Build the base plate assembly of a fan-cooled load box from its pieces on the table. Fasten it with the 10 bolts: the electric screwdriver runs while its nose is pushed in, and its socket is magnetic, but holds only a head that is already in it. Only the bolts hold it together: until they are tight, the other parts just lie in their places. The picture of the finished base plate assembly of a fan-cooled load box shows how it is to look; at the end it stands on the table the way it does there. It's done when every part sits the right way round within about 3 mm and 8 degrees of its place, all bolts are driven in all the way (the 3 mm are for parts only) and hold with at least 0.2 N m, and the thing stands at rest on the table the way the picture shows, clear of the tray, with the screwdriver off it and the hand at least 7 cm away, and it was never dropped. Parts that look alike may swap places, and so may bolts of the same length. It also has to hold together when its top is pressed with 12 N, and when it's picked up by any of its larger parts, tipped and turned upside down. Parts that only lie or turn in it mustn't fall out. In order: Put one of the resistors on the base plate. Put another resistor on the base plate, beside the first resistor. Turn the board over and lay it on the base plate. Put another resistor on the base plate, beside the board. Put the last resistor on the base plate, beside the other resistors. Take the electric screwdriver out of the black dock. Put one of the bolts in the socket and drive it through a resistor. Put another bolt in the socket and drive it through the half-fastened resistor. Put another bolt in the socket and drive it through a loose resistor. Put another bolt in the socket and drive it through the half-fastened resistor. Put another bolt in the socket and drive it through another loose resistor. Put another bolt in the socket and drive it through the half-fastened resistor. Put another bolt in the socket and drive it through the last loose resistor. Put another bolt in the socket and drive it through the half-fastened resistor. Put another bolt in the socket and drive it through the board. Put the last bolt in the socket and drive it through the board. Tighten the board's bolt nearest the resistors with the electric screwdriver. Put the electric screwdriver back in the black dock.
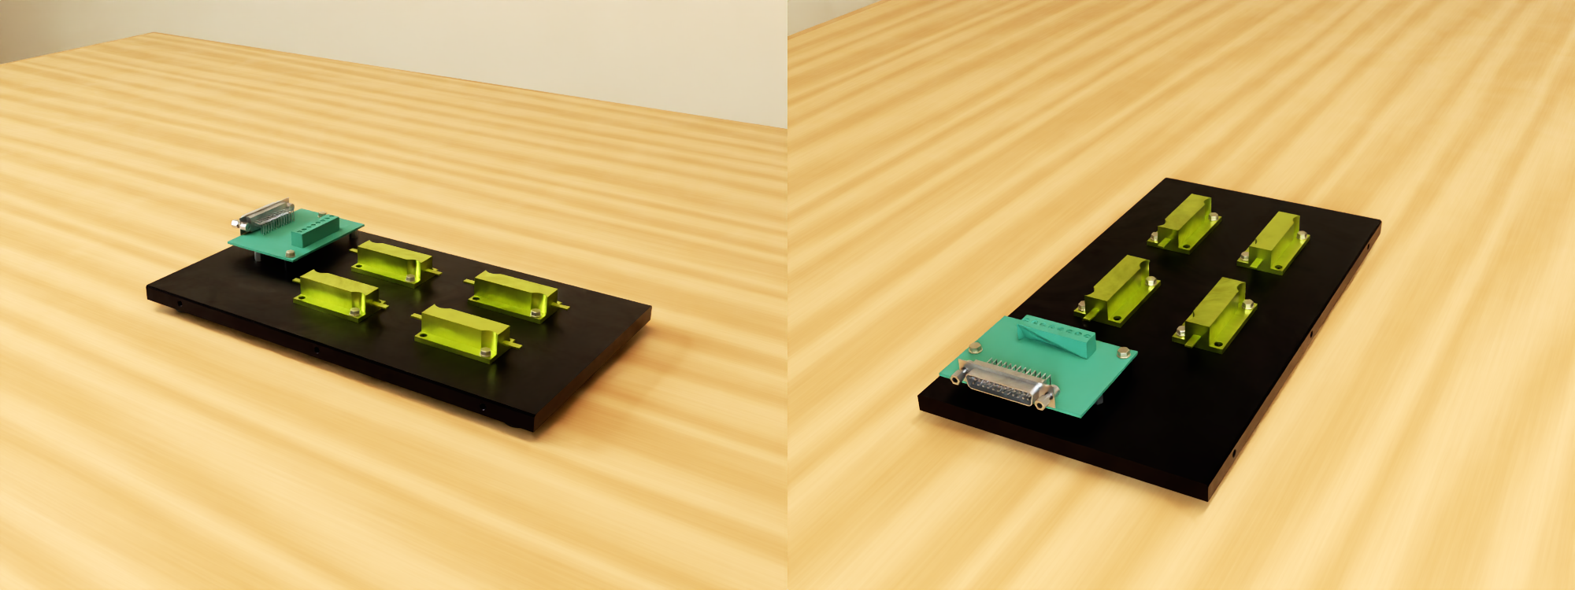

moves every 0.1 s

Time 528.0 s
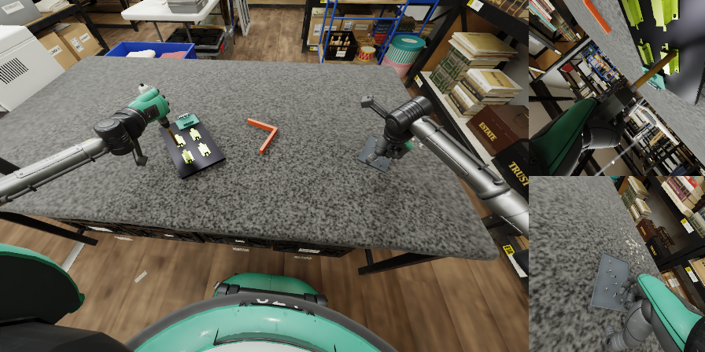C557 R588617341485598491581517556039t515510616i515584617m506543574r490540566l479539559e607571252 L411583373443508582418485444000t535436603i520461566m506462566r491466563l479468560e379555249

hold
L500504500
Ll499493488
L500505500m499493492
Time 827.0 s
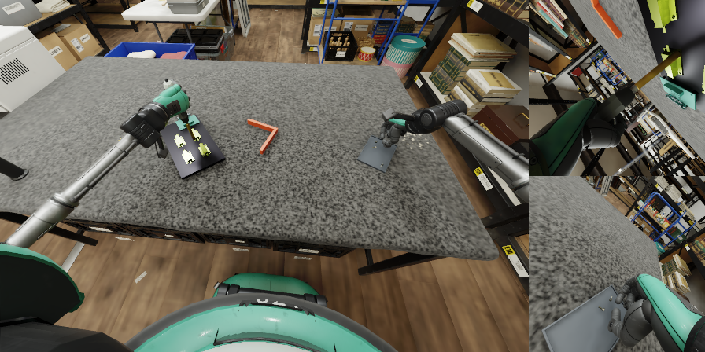C556 R604615365500600500516500599001t518535606i519559608m506543574r490540566l479539560e612559257 L426579386450506587413489451000t534436603i520460566m505462566r491466561l478467558e394573257

hold
Lr499492494
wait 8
Lm500492494
hold
Lr499493493
hold
hold
hold
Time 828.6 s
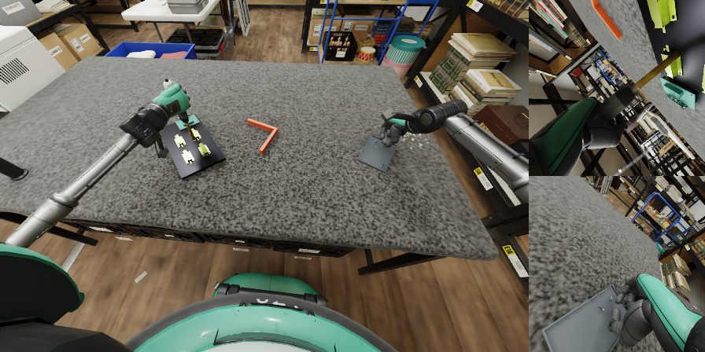C556 R604615365500600500516500599001t518535606i519559608m506543574r490540566l479539560e612559257 L426579386450506587413489451000t534436603i520460566m505461566r490465562l478467559e394573257

hold
hold
Lr500493493
Lm500493493
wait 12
Lr499493492
hold
hold
hold
hold
Lr499493493l500493490
R497503501
R495506500500502500500
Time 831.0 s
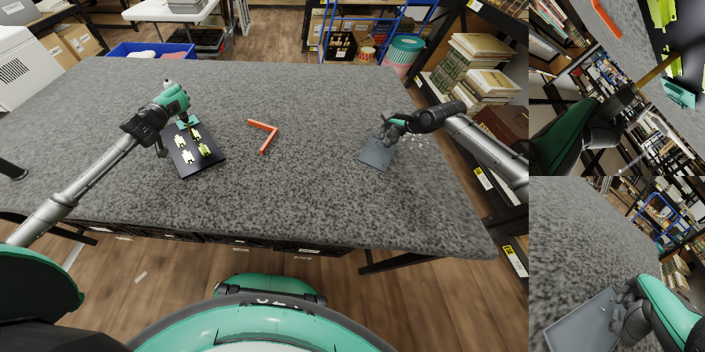C556 R604616365500600500517500599001t518535606i519559608m506543574r490540566l479539560e612559257 L426579386451506587413489451000t534436603i520460566m505462566r490466561l477467558e394573257

R491510500500503500500
R488513500501504500500
R489515500500503500500
R493514500500502500500
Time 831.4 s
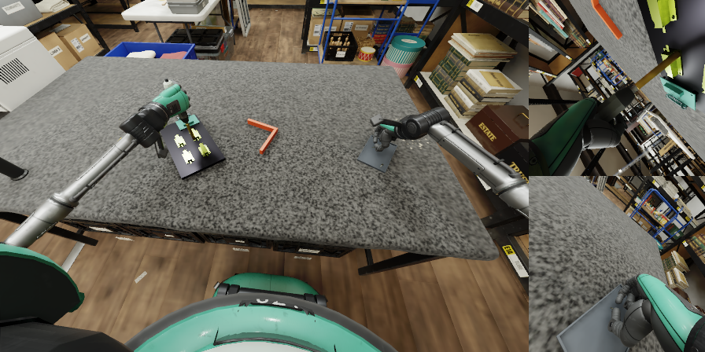C556 R600620364499600500521500598001t518535606i519559608m506543574r490540566l479539560e610562257 L426579386450506587413489451000t534436603i520460566m505462566r490466561l477467558e394573257

R498510500
R499508500500501500500
Ll501493490
R499502501
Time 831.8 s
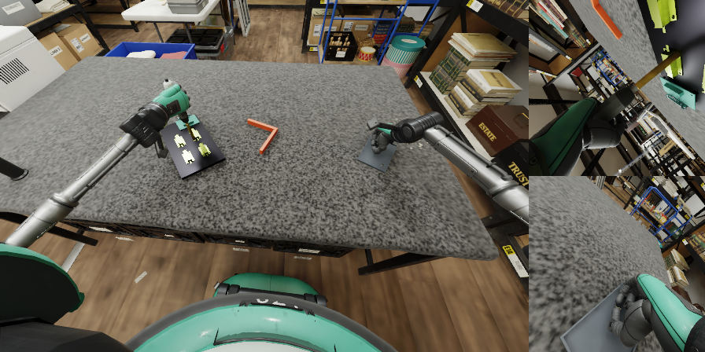C556 R599623364499600500522500597001t518535606i519559608m506543574r490540566l479539560e609563258 L426579386450506587413489451000t534436603i520460566m505462566r490466561l478467559e394573257

hold
Lr500493493
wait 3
R501501500
R501502500
R501503501
hold
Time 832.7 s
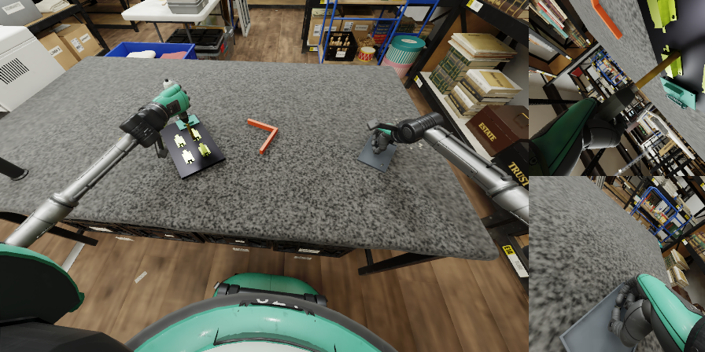C556 R600623364499600500522500597001t518535606i519558608m506543574r490540566l479539560e609563258 L426579386450506587413489451000t534436603i520460566m505462566r491466561l478467559e394573257

R500502501
R500502500t500502500i500499500
Rt500501499i500498499
Rt500503498i500496498m500500497r500500497l500500498
Rl501500497
R500502501m500500497
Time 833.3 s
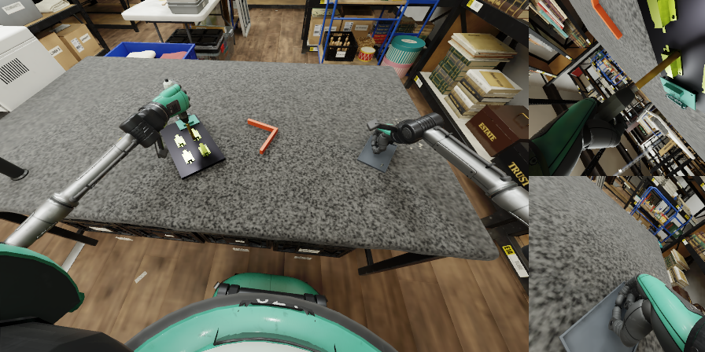C556 R600624364499600500522500597000t518538605i519555606m506543572r490540564l479539558e609563258 L426579386450506587413489451000t534436603i520460566m505462566r491466561l478467559e394573257

Rt500501500m500500497r500500497l501500497
Ri500500501m500500497 Lr499492494
Rt500501500i500499501m500500497r500500497l500500498
Rm500500497r500501497l500501498
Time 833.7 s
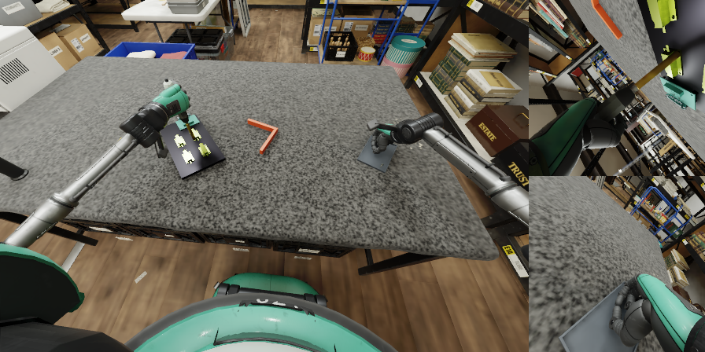C556 R600624364499600500522500597000t518538605i519554606m506543568r490540561l479539555e609563258 L426579386450506587413489451000t534436603i520460566m505462566r491465562l478467559e394573257

Rt500502500i500498500m500500497
R500502500l500501498 Lr499493493l500493490
Rm500501498r500501499
Rt500502500i500498500r500501499l500501499
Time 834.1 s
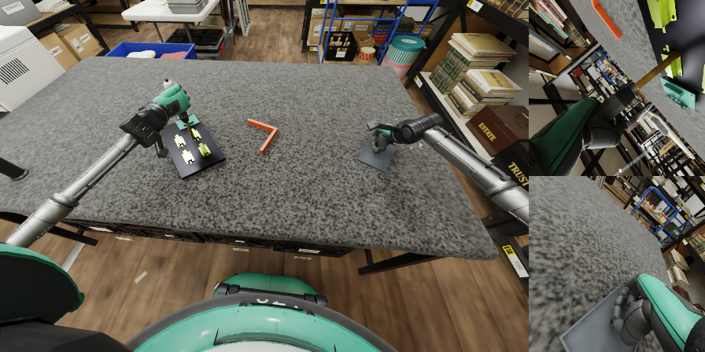C556 R600624364499600500522500597000t518539605i519553606m506544565r490541558l479540553e609563258 L426579386450506587413489451000t534436603i520460566m505462566r490465562l477467559e394573257

hold
Rr500501499
Rt500502499
hold
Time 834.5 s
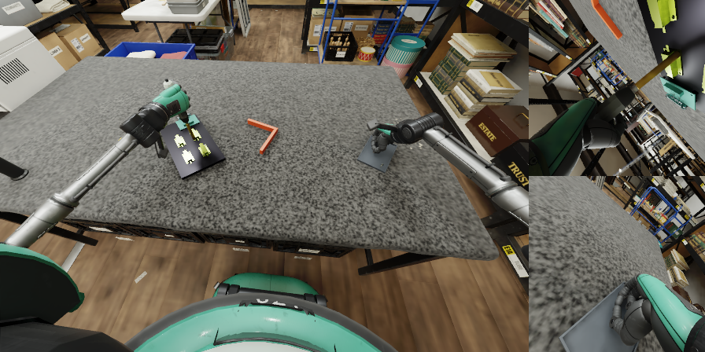C556 R600624364499600501522500597000t518540605i519553607m506544565r490542557l479541552e609563258 L426579386450506587413489451000t534436603i520460566m505462566r490465562l477467559e394573257

hold
hold
Re484524495
hold
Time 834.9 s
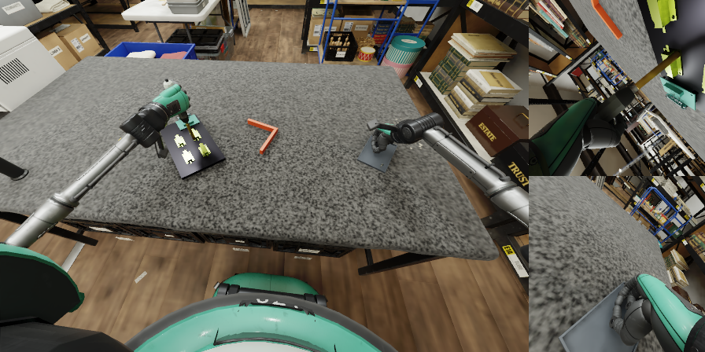C556 R600624365500600501522500598000t518540605i519553607m506544565r490542557l479541552e607566257 L426579386450506587413489451000t534436603i520460566m505462566r490465562l477467559e394573257

Rt500502499i500497499
R501501500 Li500492492
hold
R501501501
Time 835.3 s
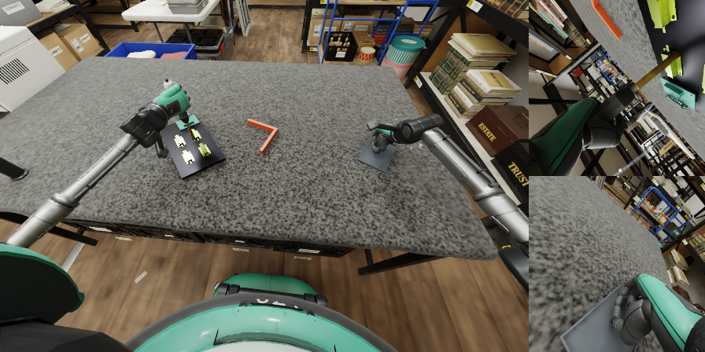C556 R600624364499600500522500597000t518540605i519553607m506544565r490542557l479541552e605569256 L426580386450506587413489451000t534436603i520460566m505462566r490465562l477467559e394573257

R501500501 Lr500493492
R501499500
Li501492492l501493489
Rt501503499
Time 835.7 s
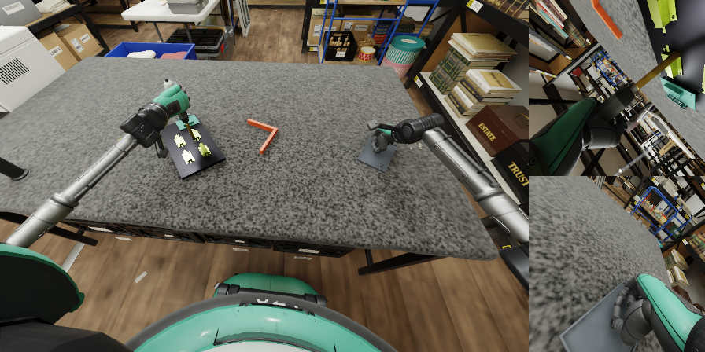C556 R600624364499600500522500597000t518539605i519553607m506544565r490542557l479541552e605569256 L426579386450506587413489451000t534436603i520460566m505462566r491465561l477467559e394573257

hold
hold
Rt500503499i501497498
Li502492493
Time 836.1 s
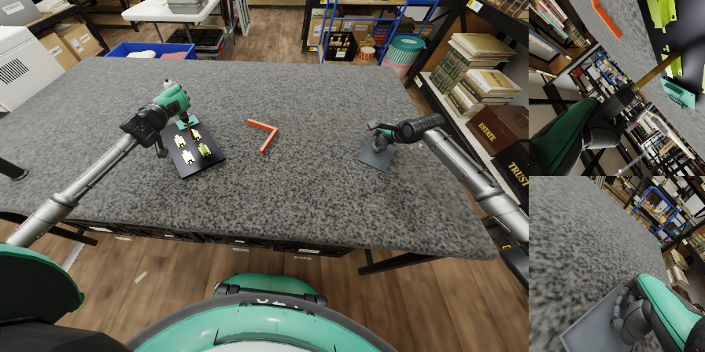C556 R600623364499600500522500597000t518540606i519553607m506544565r490542557l479541552e605569256 L426579386451506587413489451000t534436603i520460566m505462566r491465561l478467558e394573257

hold
hold
Lr499493493
hold
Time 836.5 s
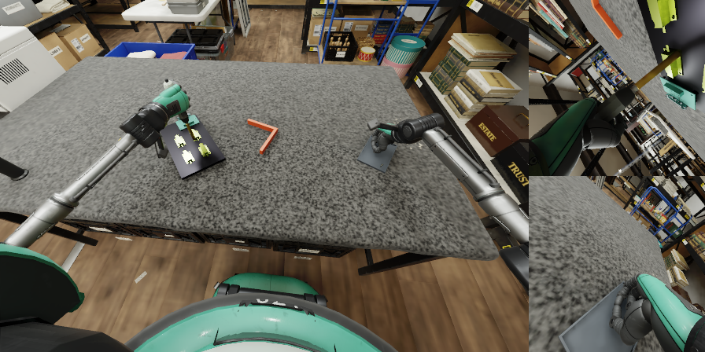C556 R600623364499600500522500597000t518540606i520553607m506544565r490542557l479541552e605569256 L426579386451506587413489451000t534436603i521460566m505462566r491466561l478467558e394573257

hold
hold
hold
hold
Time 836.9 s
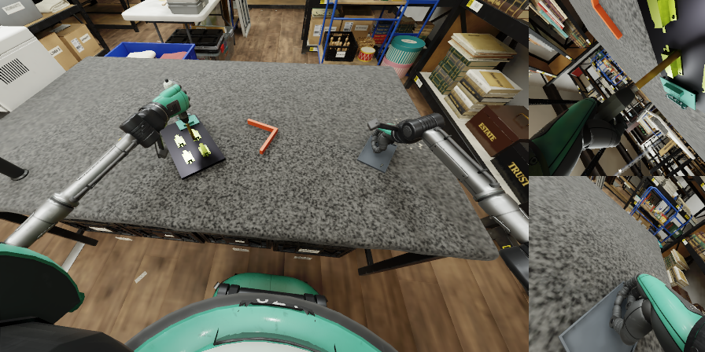C556 R600623364499600500522500597000t518540606i520553607m506544565r490542557l479541552e605569256 L426579386451506587413489451000t534436603i521460566m505462566r490466561l478467558e394573257

Li500492493
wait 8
Li501492492
hold
hold
hold
hold
Lr500492494
hold
Li502492493
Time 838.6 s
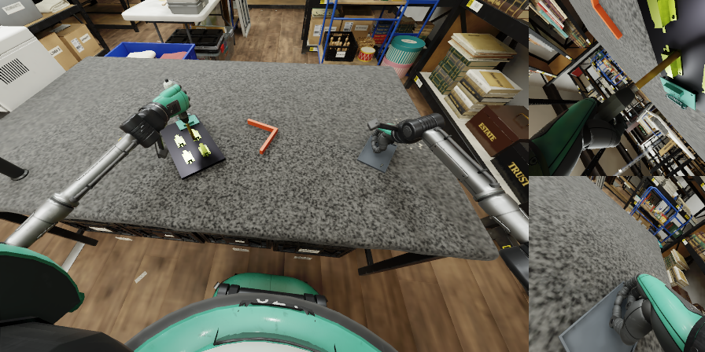C556 R600623364499600500522500597000t518540606i520553607m506544565r490542557l479541552e605569256 L426579386450506587413489451000t534436603i521460566m505462566r491465562l478467558e394573257

hold
Lr499493493
R499498500
R498496498
R495495492 Ll500493490
R492496485
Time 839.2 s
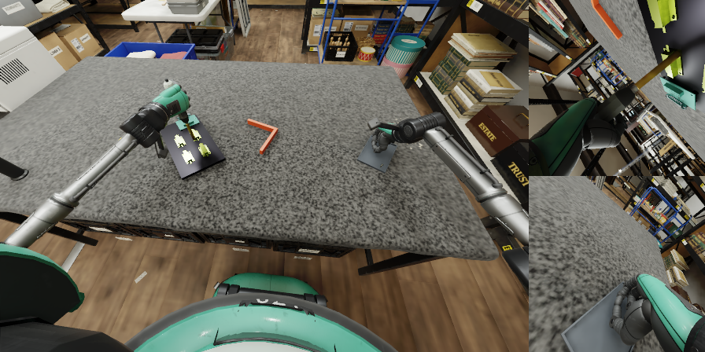C556 R599622363500600500522500597000t518540606i520553607m506544565r490542557l479541552e606569255 L426579386450506587413489451000t534436603i521460566m505462566r491465562l478467559e394573257

R489499480 Li500492492
R489501479
R492505485
R496507492
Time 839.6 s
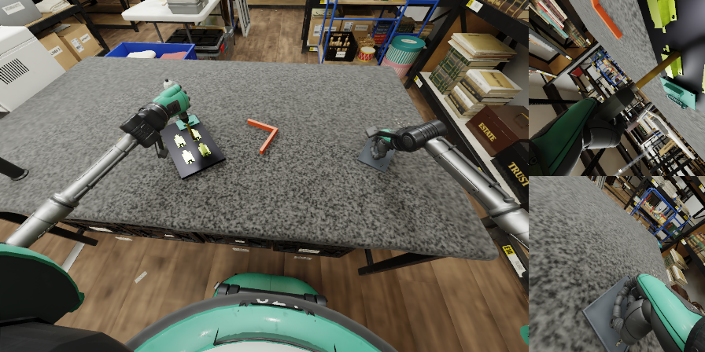C556 R595622355500600501522500597000t518540606i520553607m506544565r490542557l479541552e610570248 L426579386450506587413489451000t534436603i520460566m505462566r491465562l477467559e394573257

R498506497
R499504499
hold
hold
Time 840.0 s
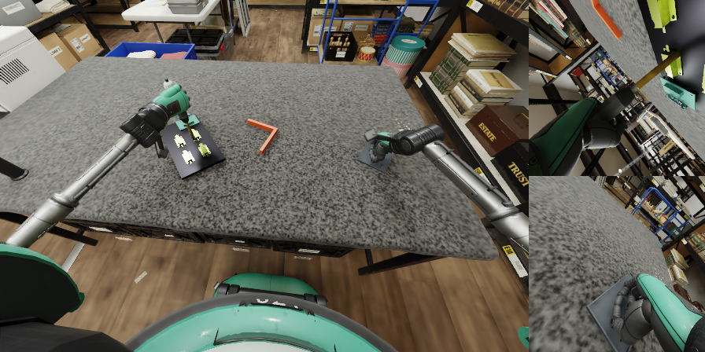C556 R595624354500600500522500597000t518540606i520553607m506544565r490542557l479541552e610570248 L426579386450506587413489451000t534436603i520460566m505462566r491465562l477467559e394573257

Li501492493
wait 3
Rt500501499i500498499 Ll501493489
Rt500499500i500501500 Lr499493492
hold
Rt500498500i500502500
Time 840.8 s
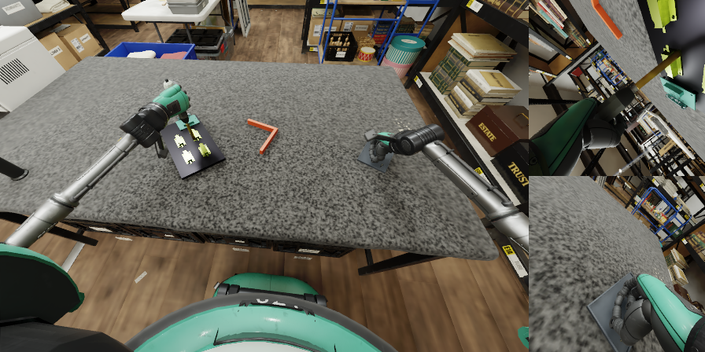C556 R595624354500600500522500597000t518539606i520553607m506544565r490542557l479541552e610570248 L426580386450506587413489451000t534436603i520460566m505462566r490466561l478467558e394573257

Rt500497500i500503500
Rt500498500
Ri500503501
Rt500501500
Rt500499500i499503501 Lr500493493
Ri499503501
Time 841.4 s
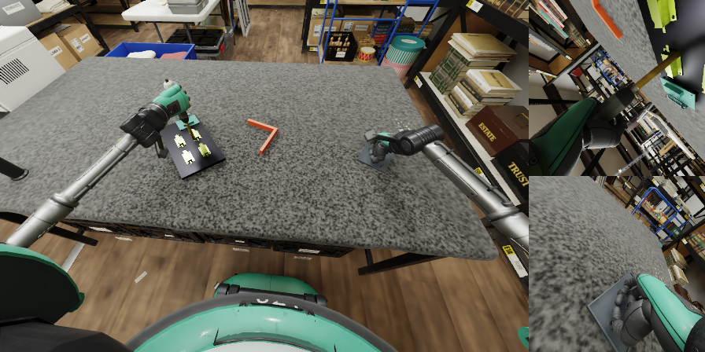C556 R595624354500600500522500597000t518537606i519557607m506544565r490542557l479541552e610570248 L426579386450506587413489451000t534436603i520460566m505462566r491466561l478467558e394573257

Ri499503501
Ri500503501
Ri500502501
hold
hold
Li502492492
Ri500500501
Lr499493493
hold
hold
Li501492493
hold
Li500492493
Ri500499500
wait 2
Ll500493490
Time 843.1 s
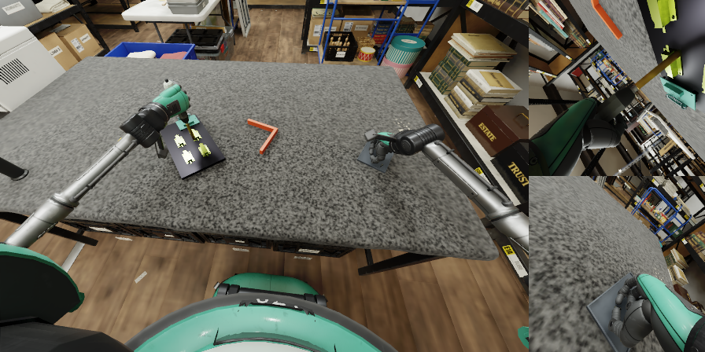C556 R595624354500600500522500597000t518536606i519557607m506544565r490542557l479541552e610570248 L426579386450506587413489451000t534436603i520460566m505462566r490465562l478467559e394573257

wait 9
Ll501493490
Lr499492494
hold
hold
hold
hold
Lr500493493
Li502492492
hold
hold
hold
hold
hold
Li500492492
R500498501
R500495501i500501500
R500489501
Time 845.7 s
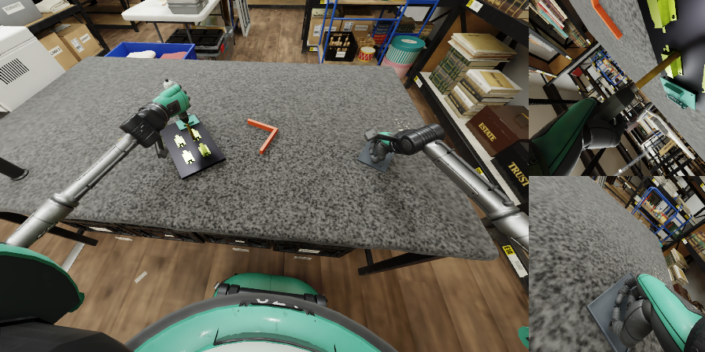C556 R595623354500600500522500597000t518536606i519557608m506544565r490542557l479541552e610570248 L426579386450506587413489451000t534436603i520460566m505462566r491465562l478467559e394573257

R500485500500501499500t500497500i499504500m500499505r500500503l500500502
R499484499500503499500t500495501i499505500m500499507r500500504l500500503
R498485497500506500500t500496500i499503500m500499507r500499503l500499504 Lr499493492
R497489495500509500500t500493501i499507500m500500505r500499502l500500503
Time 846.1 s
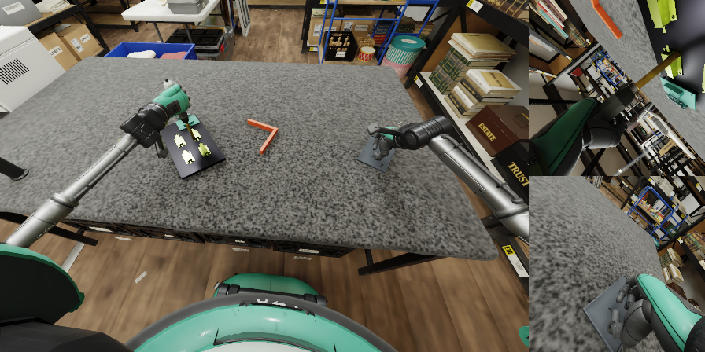C556 R595617353500600501526499596006t518532606i518562607m506543571r490542561l478541555e611569247 L426579386450506587413489451000t534436603i520460566m505462566r491465561l478467559e394573257

R497492494499511500500t500497500i499503500r500500502l501498503
R497495492499513500500t500492502i499508500r500500502l501498503 Li501492493
R497496490498515501500t500497500i500503500m500500501r500500502
R496498488496517503500t499492500i499507500r500500502
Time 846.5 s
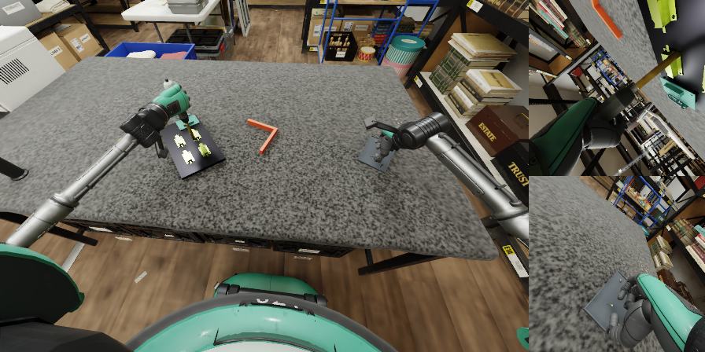C556 R593614350500600500543501590016t517525607i517569608m506543574r490542563l479539559e610570247 L426579386451506587413489451000t534436603i520460566m505462566r490465561l478467559e394573257

R496497488494519504500t499498499i499502500r500500502l500500501 Lr499493493
R496498488492520505500t499493500i499507500
R495499489492518505500t498490505i498510505r500499501
R496500491493514505500t498488508i498512508r500499501e495501508
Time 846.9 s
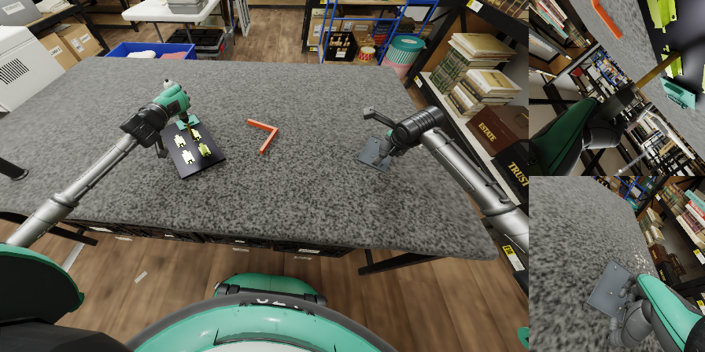C556 R592613344492599492565511575026t516518608i516576609m506543574r490541565l479539560e607572249 L426579386450506587413489451000t534436603i520460566m505462566r490466561l478467559e394573257

R497500494495510503500i499508508
R499500497497505502500
Rt499498502 Ll500493489
R500500501499500500500t500499501
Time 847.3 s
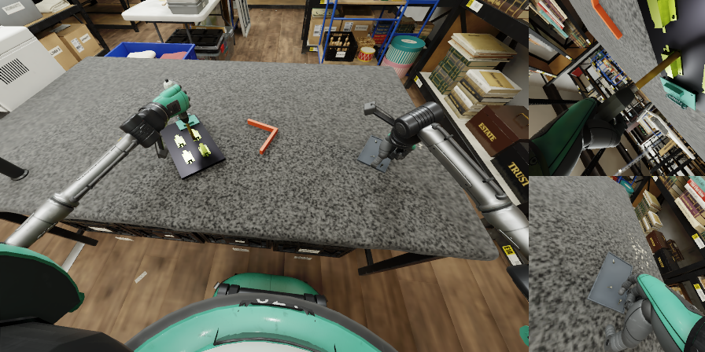C556 R591613342487599488571517569039t514510615i515584617m506543574r490540566l479539560e607572250 L426580386451506587413489451000t534436603i520460566m505462566r490466561l478467559e394573257

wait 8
Lr500493493
hold
hold
hold
hold
Li502492492
Ll501493489
hold
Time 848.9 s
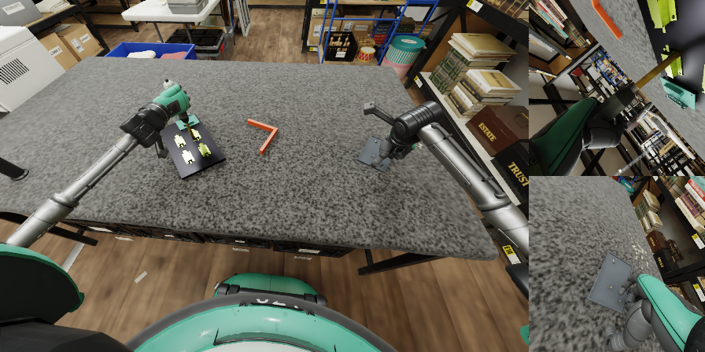C556 R591613342488599488571517569039t515509615i515584617m506543574r490540566l479539560e607572251 L426579386451506587413489451000t534436603i521461566m505462566r491465561l478467558e394573257

hold
hold
Li501492493
hold
Li500492493
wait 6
Lr499493494
hold
hold
R499501501
R497505503 Lr499493493
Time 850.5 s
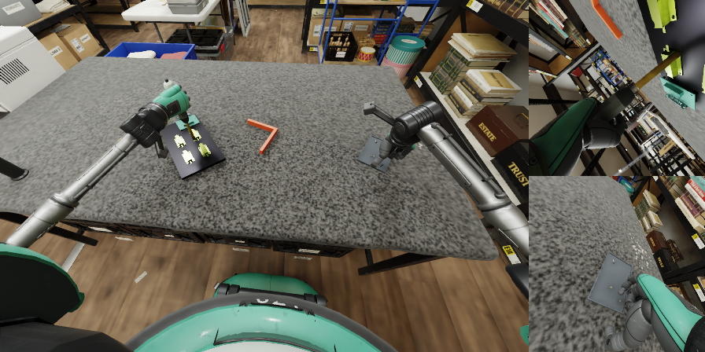C556 R591613342488599488571517569039t515509615i515584617m506543574r490540566l479539560e607572251 L426580386450506587413489451000t534436603i520460566m505462566r490465562l478467558e394573257

R495509505 Ll500493490
R493512506
R494512505
R496511503
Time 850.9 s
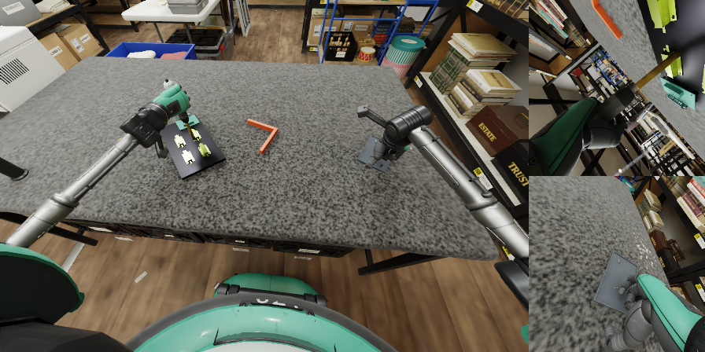C556 R588617344488598488571517569039t515509615i515584617m506543574r490540566l479539560e604573252 L426580386450506587413489451000t534436603i520460566m505462566r490465562l477467559e394573257

R500507502
R501504502
R502502503
R503501506
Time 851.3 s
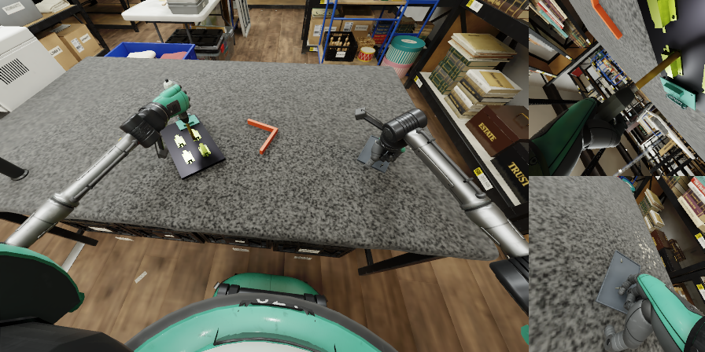C556 R588619345488599488571517569039t515509615i515584617m506543574r490540566l479539560e604574253 L426580386450506587413489451000t534436603i520460566m505462566r490465562l477467559e394573257

R504501508
R503501509
R501500509 Ll501493489
R499500510i500501500 Lr500493493
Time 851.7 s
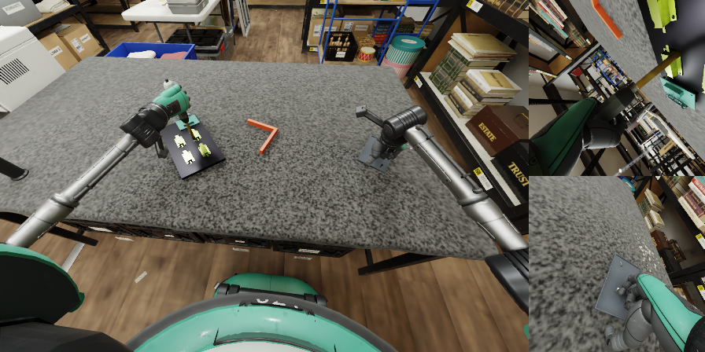C556 R590619348488598488571517569039t515509615i515584617m506543574r490540566l479539560e602574255 L426580386450506587413489451000t534436603i520460566m505462566r490465562l477467558e394573257

R498501510
R497501510
R495500509 Li502492492
R494500507
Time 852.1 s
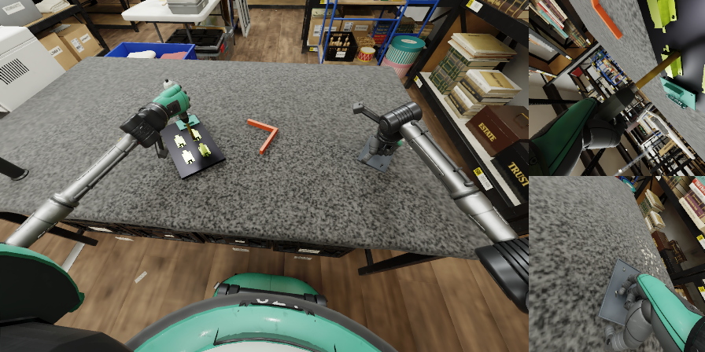C556 R588619352488598488571517569039t515509615i515584617m506543574r490540566l479539560e600573258 L426580386450506587413489451000t534436603i520460566m505462566r491465561l478467558e394573257

R493500506
R492499505 Lm499492493
R491498503
R491499501
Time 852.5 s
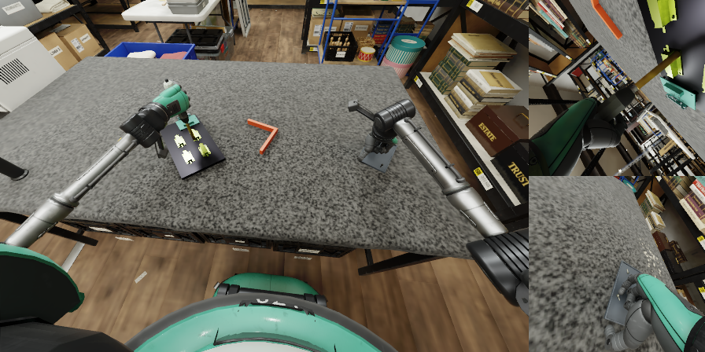C556 R586619353488599488571517569040t515509615i515584617m506543574r490540566l479539560e598574260 L426580386451506587413489451000t534436603i521460566m505462566r491465561l478467558e394573257

R492499501t500501499i500499499 Li500492492
R496498500
R499496500501500500500t500504494i500496494
R502495500501500499500t501506499i501495499l500500499
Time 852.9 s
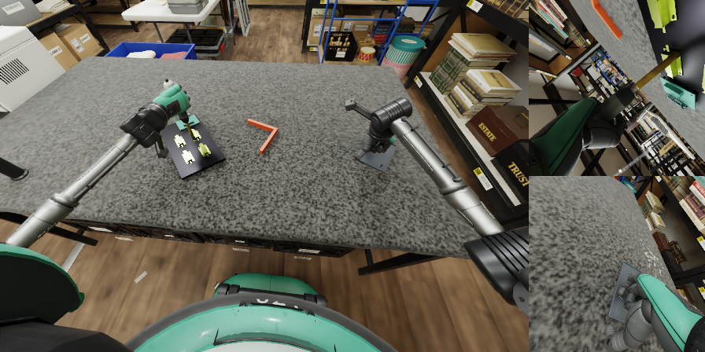C556 R584618353488599488571517569037t515511613i515583615m506543574r490540566l479539560e598574260 L426580386450506587413489451000t534436603i520460566m505462566r491465561l478467558e394573257

R504494500502500497500t501513498i501487498m500500497r500500497l500500498 Lm500492493
R505494500504499496500t502520496i503481495l501500497
R506496500505499495500t502519494i503482493m500500497r500500497 Li501492493
R508498499506499496500t502518492i503483490m500500497r500500497l501501497 Lm501492493r499493493
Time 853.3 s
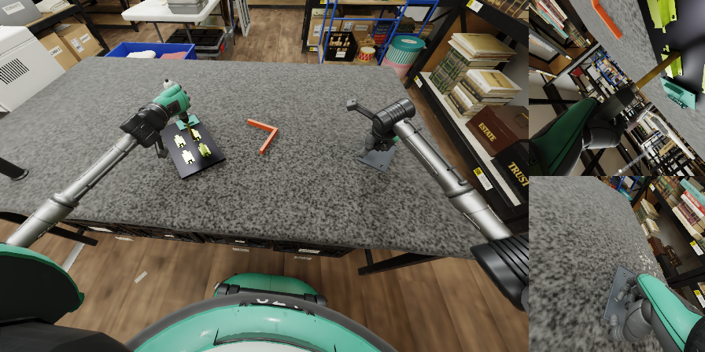C556 R586616353493600493571510570009t516530609i518564609m506543571r490540563l479539557e600574258 L426580386450506587413489451000t534436603i520460566m505462566r491465561l478467558e394573257

R510500499507499498500t502512491i502490491m500500497r500500497
R512502499510499502500t502514490i502488491m500500497l500500498
R514503499512498506500t502508495i501494498m500500497r500500497l500500498e518498475
R516504498514498509500t501509496i501492498m500500497l500500498
